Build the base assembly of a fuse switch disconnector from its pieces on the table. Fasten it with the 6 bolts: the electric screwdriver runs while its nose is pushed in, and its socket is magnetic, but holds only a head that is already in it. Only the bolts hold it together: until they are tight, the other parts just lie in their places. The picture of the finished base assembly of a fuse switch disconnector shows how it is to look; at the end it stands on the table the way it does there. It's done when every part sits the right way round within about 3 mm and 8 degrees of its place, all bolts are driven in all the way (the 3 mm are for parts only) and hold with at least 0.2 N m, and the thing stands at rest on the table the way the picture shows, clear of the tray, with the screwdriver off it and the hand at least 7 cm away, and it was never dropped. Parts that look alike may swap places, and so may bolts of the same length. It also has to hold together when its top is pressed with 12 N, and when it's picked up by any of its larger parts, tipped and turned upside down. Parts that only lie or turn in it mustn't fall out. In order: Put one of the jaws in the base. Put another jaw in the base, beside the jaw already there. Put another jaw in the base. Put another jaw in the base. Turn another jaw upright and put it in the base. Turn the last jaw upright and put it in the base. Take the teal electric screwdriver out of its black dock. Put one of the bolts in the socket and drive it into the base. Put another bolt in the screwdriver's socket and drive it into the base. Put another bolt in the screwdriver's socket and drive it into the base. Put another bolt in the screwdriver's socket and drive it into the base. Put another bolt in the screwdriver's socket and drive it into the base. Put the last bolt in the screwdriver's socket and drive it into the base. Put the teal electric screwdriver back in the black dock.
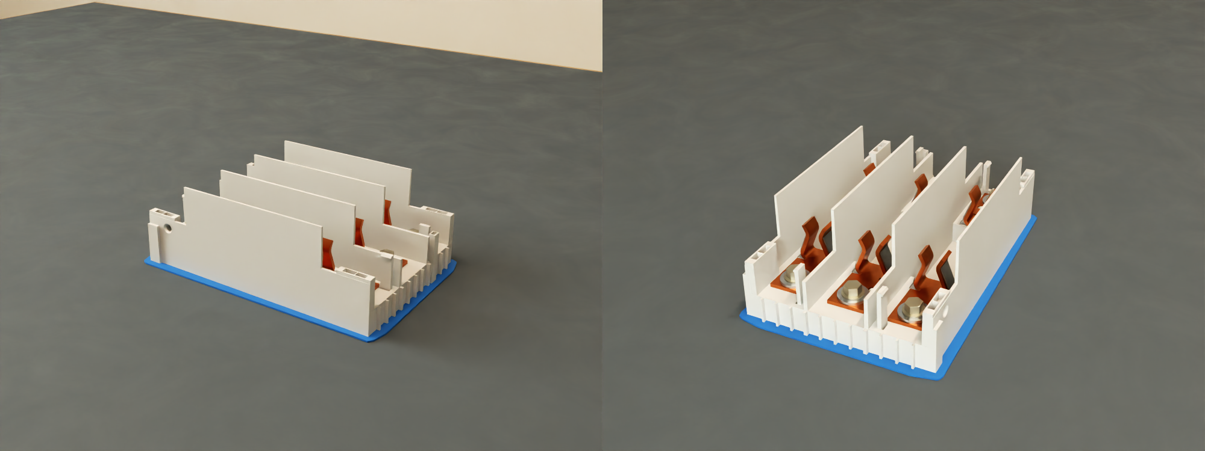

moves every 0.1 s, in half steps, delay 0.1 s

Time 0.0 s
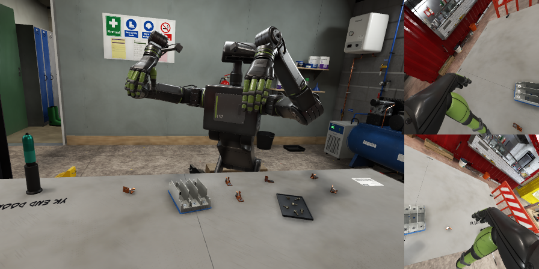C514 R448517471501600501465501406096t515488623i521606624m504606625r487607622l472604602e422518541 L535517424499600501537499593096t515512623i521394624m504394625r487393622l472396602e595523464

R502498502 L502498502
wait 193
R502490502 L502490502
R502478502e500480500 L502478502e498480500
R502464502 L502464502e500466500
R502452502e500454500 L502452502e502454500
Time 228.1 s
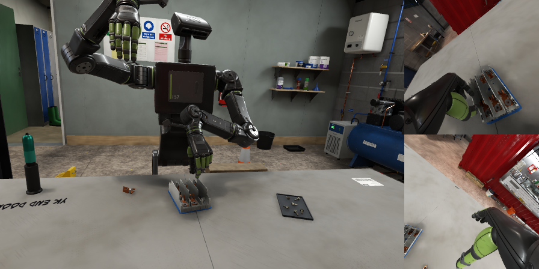C514 R451488420500600501523501403096t515488623i521606624m504606625r487607622l472604602e391490465 L498584449499600500458499591012t515472625i515435626m506456574r490460565l478461559e552560506

L549468511e540486504
L571468515500498500500
L587470518
L593474520
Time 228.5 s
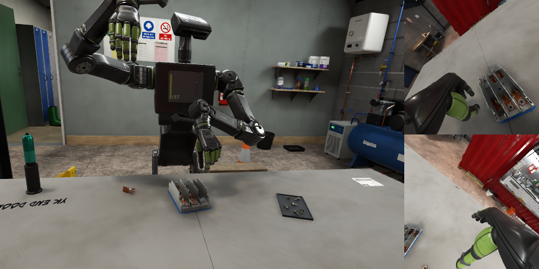C514 R451488420500600501523501403096t515488623i521606624m504606625r487607622l472604602e391490465 L508578451499600500457500590012t515472625i515435626m506456574r490460565l478461559e559559508

L595476519e577480541
L597476517
L595476517
L595478519500498500500
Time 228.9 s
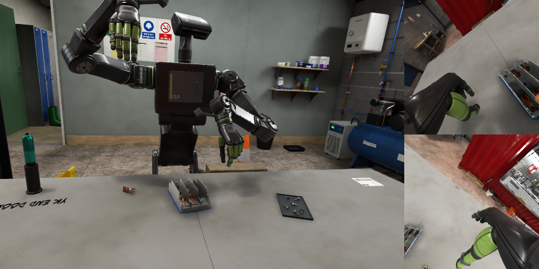C514 R451488420500600501523501403096t515488623i521606624m504606625r487607622l472604602e391489465 L528573454499600500457500590012t515472625i515435626m506456574r490460565l478461559e576555517

L595476519
L595476519
L593476519e559458560
L593474517
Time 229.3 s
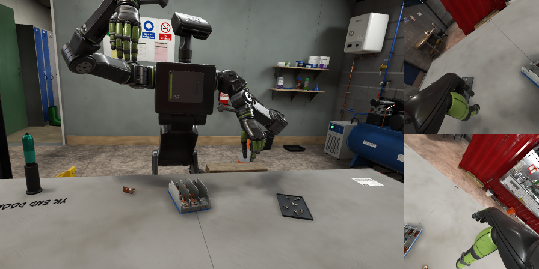C514 R451488420500600501523501403096t515488623i521606624m504606625r487607622l472604602e391490465 L549568458499600500456500590012t515472625i515435626m506456574r490460565l478461559e590549530

L593474517500498500500
L585478518
L573480517
L553486511
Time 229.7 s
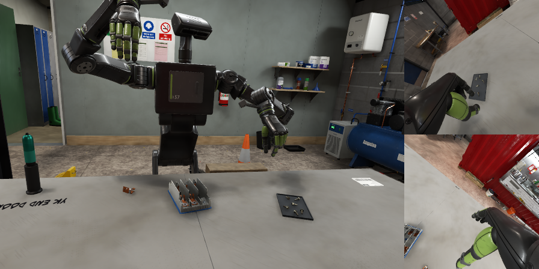C514 R451488420500600501523501403096t515488623i521606624m504606625r487607622l472604602e391490465 L568564462498600500456499590012t515472625i515435626m506456574r490460565l478461559e600539544

L532490507
L514494503
hold
hold
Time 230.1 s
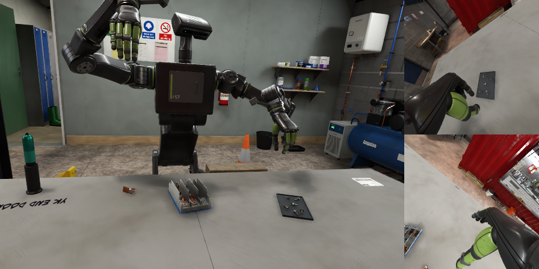C514 R451488420500600501523501403096t515488623i521606624m504606625r487607622l472604602e391490465 L577562463498600500456500590012t515472625i515435626m506456574r490460565l478461559e603535550

hold
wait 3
R500500502500500498500
R506502505503500494500
R513504507505500490500
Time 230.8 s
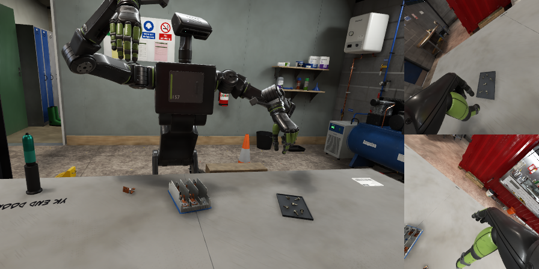C514 R451489420501600502522501403096t515488623i521606624m504606625r487607622l472604602e391490464 L577562463499600500456500590012t515472625i515435626m506456574r490460565l478461559e603535550

R519506508505502484500e496504502
R525510510508502479500
R531512515513502473500e492508501
R541512518517504469500
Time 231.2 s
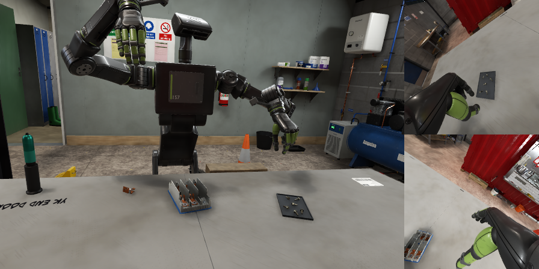C514 R458491422517598509522505403096t515488623i521606624m504606625r487607622l472604602e390492465 L577562463499600500456500590012t515472625i515435626m506456574r490460565l478461559e603535550

R544510522521506466500e492510501
R548510526528508460500e490512503
R551506533534510457500e488516505
R553504539538510453500e488520503
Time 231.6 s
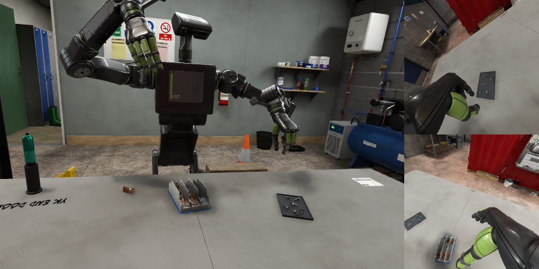C514 R468493427540588523519516403096t515488623i521606624m504606625r487607622l472604602e388493465 L577562463499600500455500590012t515472625i515435626m506456574r490460565l478461559e603535550

R552496543545512452500e486520503
R550488545555516449500e486520505
R548482543565518450500e486524505
R542474542573520448500e488524505 Le500504496
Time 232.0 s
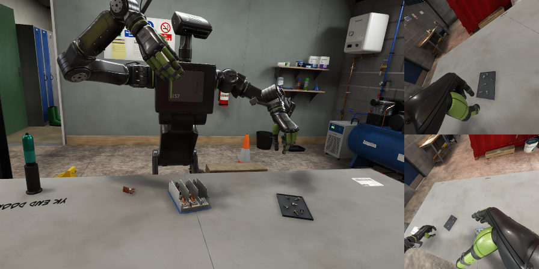C514 R481490437571555544520544413096t515488623i521606624m504606625r487607622l472604602e386497466 L577562463499600500456499590012t515472625i515435626m506456574r490460565l478461559e603534550

R537464539581522449500e483522509
R527464533591522454500e485528509
R520450522599520455500e485522509 Le500500498
R511454509608520456500
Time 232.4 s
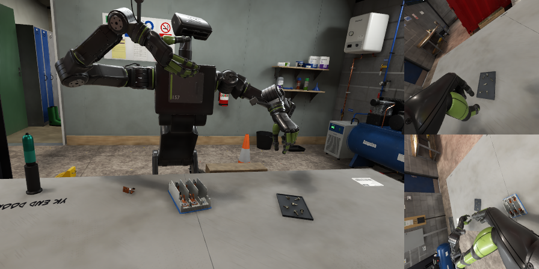C514 R490479445589486544534584458096t515488623i521606624m504606625r487607622l472604602e382504468 L577562463498600500456499590012t515472625i515435626m506456574r490460565l478461559e603535550

R502450496614520458500e481522512
R494458481622518459500e479520514 Le500502500
R485452466628516458500
R476454452627514455500e481516514
